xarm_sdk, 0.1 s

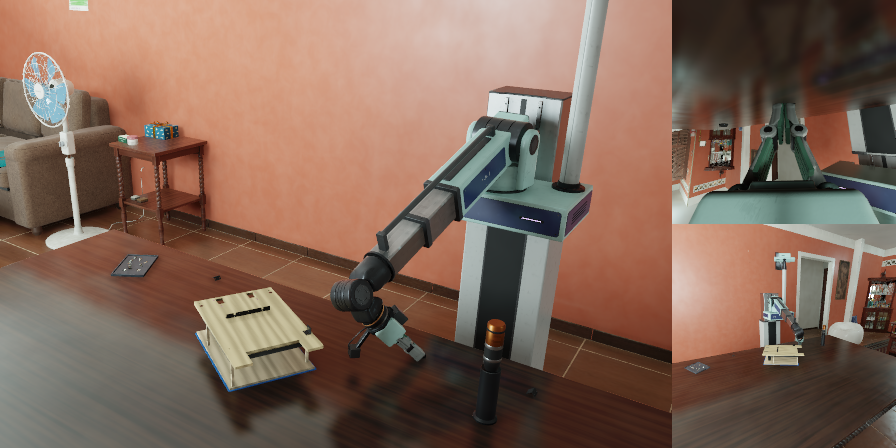R 571 33 19, -53 47 -71, -66 -75 0, 0. Base. Camera 1734 568 792, -78 -52 -35, -56 83 3
arm.set_servo_cartesian([570.6, 32.9, 18.7, 179.9, 44.6, -41.6])
arm.set_gripper_position(4)
base.move(0.0, 0.0, 0.0)

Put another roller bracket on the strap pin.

arm.set_servo_cartesian([570.5, 32.9, 19.7, 179.9, 44.7, -42.1])
arm.set_gripper_position(0)
